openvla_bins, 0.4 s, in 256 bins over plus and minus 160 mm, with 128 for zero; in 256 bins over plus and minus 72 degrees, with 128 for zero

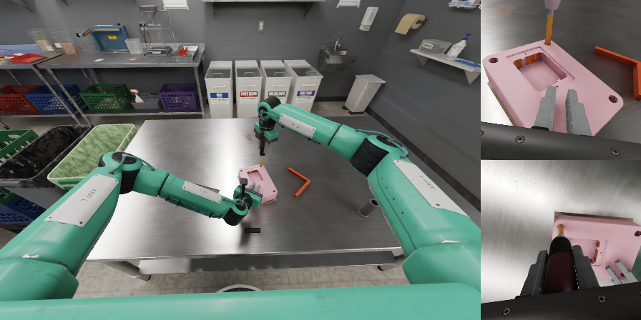R 109 -55 777, -1 70 71, 54 60 -59, 30. L 71 121 750, 43 -29 85, 88 34 -33, 14. Base. Camera 708, 0 -70 -72

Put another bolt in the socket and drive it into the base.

126 129 126 128 128 128 22 128 128 128 128 128 128 32 128 128 128
